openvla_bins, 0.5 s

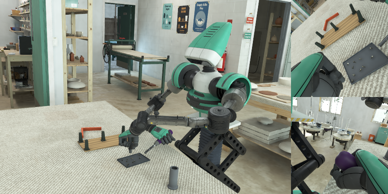R 153 271 1560, 56 80 23, 54 -14 -83, 0, tips 35 62 104, 20 35 72, 5 36 69, -10 32 63, -22 31 60. L -75 264 1320, -5 97 25, 61 22 -76, 0, tips 21 -44 81, 17 -48 124, 6 -43 74, -10 -40 66, -22 -39 60. Base. Camera 686, 5 -97 -25

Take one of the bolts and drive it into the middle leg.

123 119 123 137 127 116 0 128 128 128 128 128 128 128 128 128 128 128 128 127 127 128 128 128 128 128 128 128 0 128 128 128 128 128 128 128 128 128 128 128 128 128 128 128 128 128 128
